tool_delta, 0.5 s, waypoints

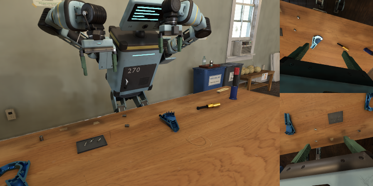R -165 96 646, 0 100 0, -88 0 -47, 110. L 159 37 861, 0 100 0, 88 0 47, 110. Base. Camera 1143, -1 29 96, 100 5 0

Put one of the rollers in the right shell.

R500500500 L500500500 B501430500
